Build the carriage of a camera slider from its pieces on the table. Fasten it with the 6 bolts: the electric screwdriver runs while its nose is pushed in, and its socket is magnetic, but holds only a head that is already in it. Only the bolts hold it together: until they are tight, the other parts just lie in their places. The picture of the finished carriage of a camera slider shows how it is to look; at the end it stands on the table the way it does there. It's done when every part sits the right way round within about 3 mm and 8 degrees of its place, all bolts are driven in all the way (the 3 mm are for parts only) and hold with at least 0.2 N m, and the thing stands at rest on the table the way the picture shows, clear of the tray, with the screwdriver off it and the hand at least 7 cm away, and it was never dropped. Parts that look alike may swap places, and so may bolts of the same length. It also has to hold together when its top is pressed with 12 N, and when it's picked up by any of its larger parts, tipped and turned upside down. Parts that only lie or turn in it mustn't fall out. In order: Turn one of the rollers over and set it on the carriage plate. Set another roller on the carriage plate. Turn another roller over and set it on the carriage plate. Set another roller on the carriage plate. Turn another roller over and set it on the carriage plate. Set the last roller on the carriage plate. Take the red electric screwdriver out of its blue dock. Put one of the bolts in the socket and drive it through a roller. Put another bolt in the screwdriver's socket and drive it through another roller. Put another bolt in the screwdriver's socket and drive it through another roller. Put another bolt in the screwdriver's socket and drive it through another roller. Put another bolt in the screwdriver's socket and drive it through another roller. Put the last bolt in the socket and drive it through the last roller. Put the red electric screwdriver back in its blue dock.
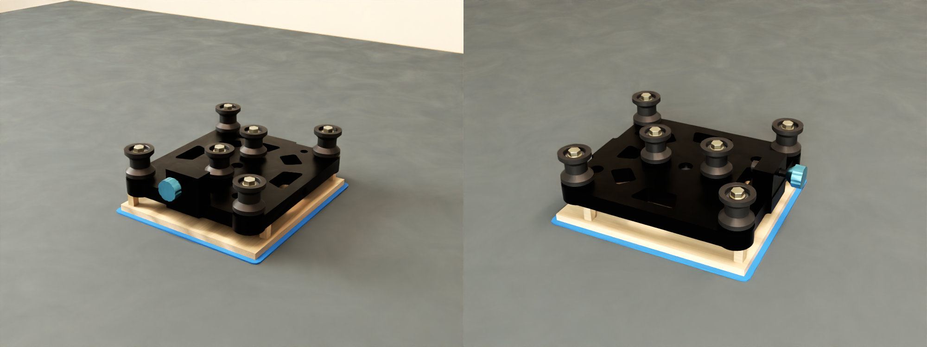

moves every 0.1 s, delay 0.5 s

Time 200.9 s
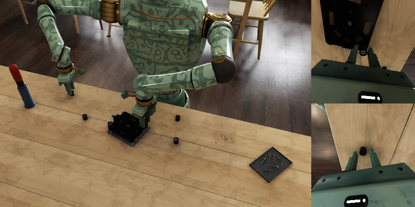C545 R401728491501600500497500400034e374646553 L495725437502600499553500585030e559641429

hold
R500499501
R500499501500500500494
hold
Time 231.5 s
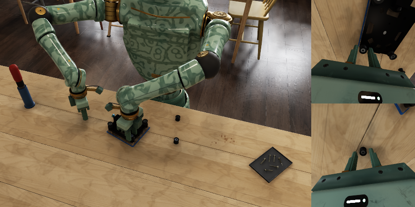C545 R425728451501600501540500408035e387634500 L482722417501600499553500585030e546639432

hold
R501500501500500500483
hold
hold
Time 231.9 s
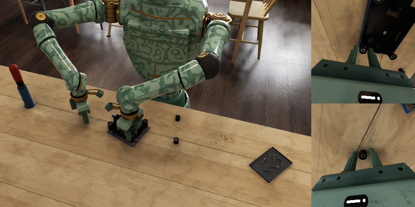C545 R425732451501600501540501408038e386640499 L482722417501600499553500585030e546639431

R500499500
R500499500500500500494
hold
hold
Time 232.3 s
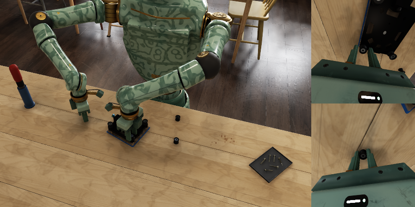C545 R425732451501600501540501408021e386639499 L482722417501600499553500585030e546639431

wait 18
R500499501 L500499500
R500493501 L501493500
R500485501 L502484501500500500505
R500474501 L511478508
R501465501 L522478515
R509462501 L533485521
R521466502 L539493525
R534478502 L542499527
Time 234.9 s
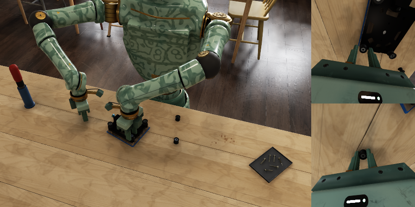C545 R425730451501600501540501408021e386639500 L482720417501600499553500585030e546638431

R543491503500500500500 L543501528501500500503
R548499503 L544501528
R548500502 L544500528
R548498502 L544499528
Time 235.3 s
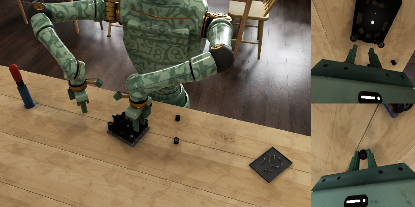C545 R427716451501600501540500408021e385632502 L492713424501600499553501585035e555631430

R549498504 L544499528501500499504
R543502503 L540501526
R535507501 L536505523e527498507
R523514500e517508484 L526512517
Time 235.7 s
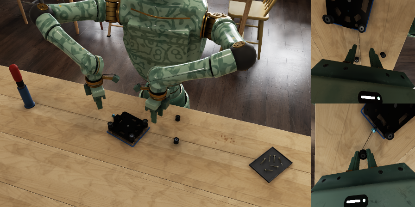C545 R445712453500600501540501408021e391629494 L509713436500600499553501585038e572628430

R511519500 L515518510
R503518500 L506519505
R500516501 L502517503
R499509500 L500510501
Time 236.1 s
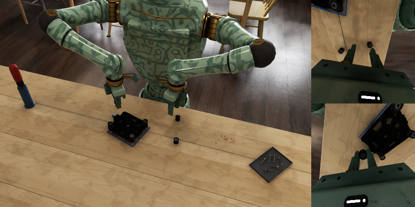C545 R464713454500600501540501408021e402630483 L527713447500600499553501585042e588627433

L500504501
hold
hold
hold
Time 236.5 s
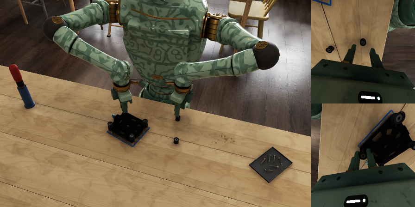C545 R469720454501600501540501408021e408634478 L532720451501600499553500585042e592629434

hold
hold
hold
hold
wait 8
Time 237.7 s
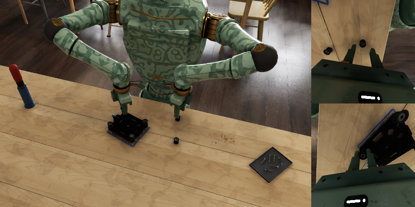C545 R469722454501600501540500408021e408636477 L532722451501600499553500585042e591631433

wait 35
R501500501
R501504501
R501507501
R500507501
R500505501
R500503501
R500501501500500500515
R500501501500500500509
hold
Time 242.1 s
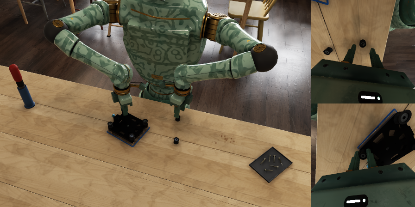C545 R469724454501600501540500408021e408637477 L532722451501600499553500585042e591631433

hold
hold
hold
hold
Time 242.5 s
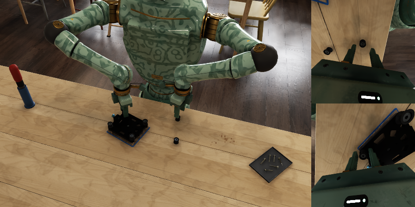C545 R469725455501600501540500408036e408638477 L532722451501600499553500585042e591631433

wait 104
L499503501500500500492
L497511501
L497516500
L498517500
L499512501
hold
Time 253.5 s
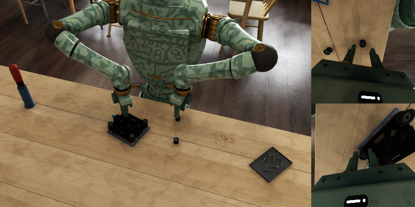C545 R469725455501600501540500408030e408638477 L532722451501600499553500585041e591631433

hold
hold
L500500500499500500482
hold
